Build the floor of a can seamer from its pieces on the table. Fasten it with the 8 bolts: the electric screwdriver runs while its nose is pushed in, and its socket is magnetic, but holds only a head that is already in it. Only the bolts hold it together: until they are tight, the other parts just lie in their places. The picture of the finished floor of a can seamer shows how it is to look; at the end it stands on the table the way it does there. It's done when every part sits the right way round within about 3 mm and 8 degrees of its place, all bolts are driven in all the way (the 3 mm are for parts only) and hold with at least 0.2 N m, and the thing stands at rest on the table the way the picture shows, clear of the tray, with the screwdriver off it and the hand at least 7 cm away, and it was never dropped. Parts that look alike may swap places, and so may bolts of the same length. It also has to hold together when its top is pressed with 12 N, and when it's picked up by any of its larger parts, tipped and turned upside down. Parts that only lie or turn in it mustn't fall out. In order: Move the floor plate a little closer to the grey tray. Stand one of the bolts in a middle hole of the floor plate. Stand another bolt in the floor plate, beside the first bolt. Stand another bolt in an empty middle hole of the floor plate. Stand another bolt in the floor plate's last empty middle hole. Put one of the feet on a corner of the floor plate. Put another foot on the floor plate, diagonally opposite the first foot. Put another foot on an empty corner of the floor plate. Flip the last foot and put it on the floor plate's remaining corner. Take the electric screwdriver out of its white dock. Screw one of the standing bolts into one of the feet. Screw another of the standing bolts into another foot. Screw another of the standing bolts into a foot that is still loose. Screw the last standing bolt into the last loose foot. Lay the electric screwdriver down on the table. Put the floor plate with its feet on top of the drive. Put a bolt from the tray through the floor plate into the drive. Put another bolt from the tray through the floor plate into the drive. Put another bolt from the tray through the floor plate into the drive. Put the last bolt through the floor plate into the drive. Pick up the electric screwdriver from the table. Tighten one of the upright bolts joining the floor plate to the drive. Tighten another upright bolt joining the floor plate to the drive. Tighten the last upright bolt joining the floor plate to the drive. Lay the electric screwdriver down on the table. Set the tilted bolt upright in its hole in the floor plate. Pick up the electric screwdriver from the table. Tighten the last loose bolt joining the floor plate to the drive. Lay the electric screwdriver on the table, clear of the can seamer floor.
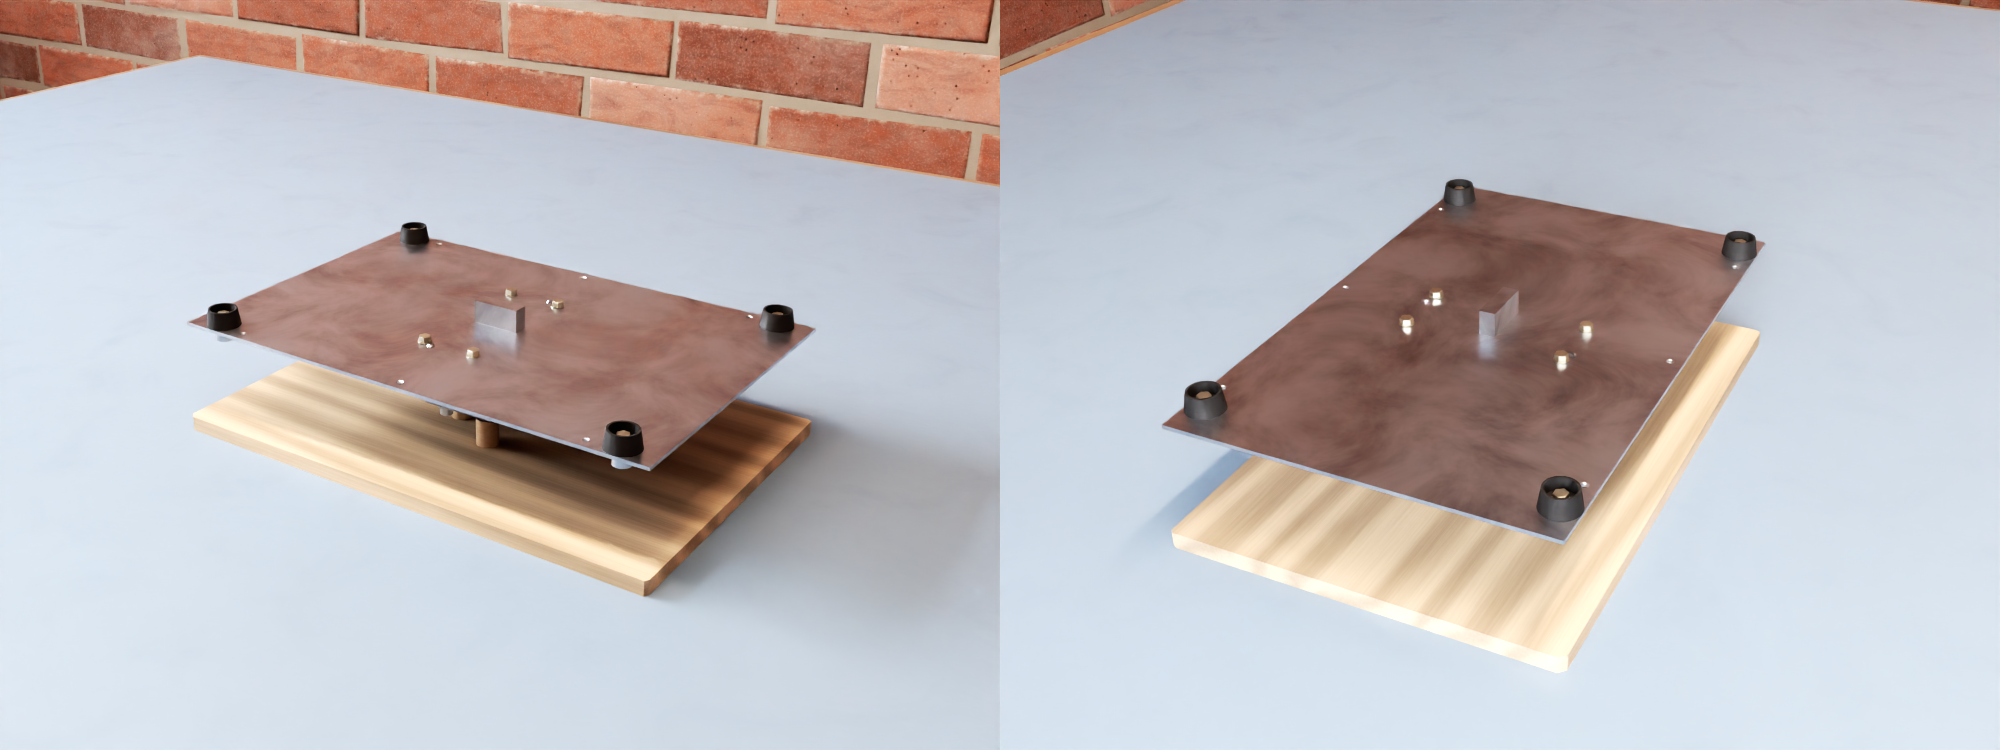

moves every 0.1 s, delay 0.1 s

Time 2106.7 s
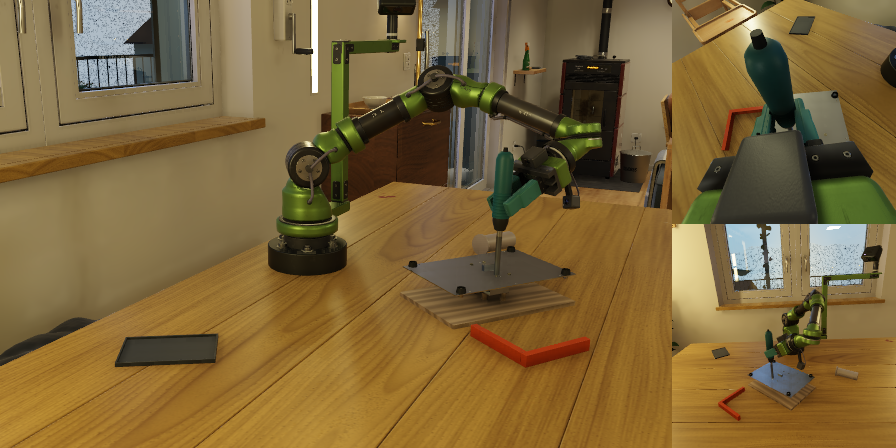C515 R573571558425548454447500585030e553525627

hold
hold
R500504500
hold
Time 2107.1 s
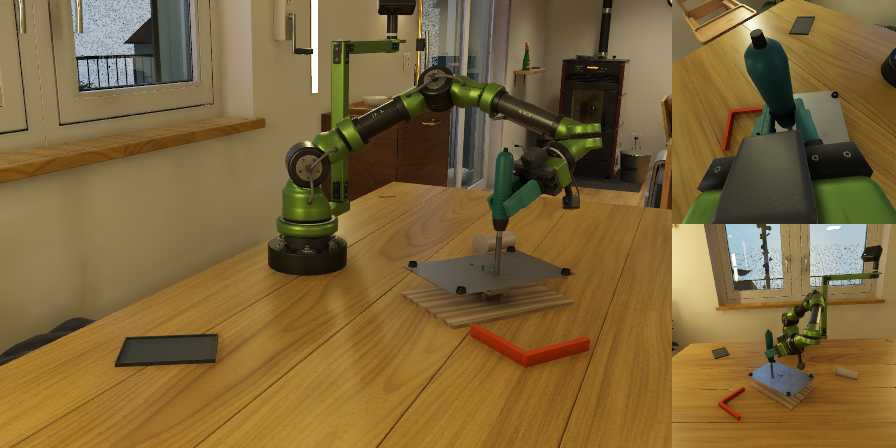C515 R573571558425548454447500585030e553525627

hold
hold
R500504501
hold
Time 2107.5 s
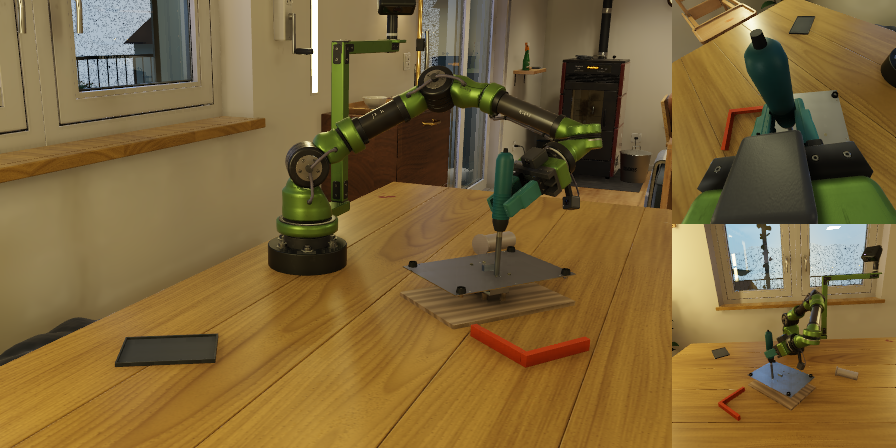C515 R573571558425548454447499585030e554525627

hold
R500499500500500500500
hold
hold
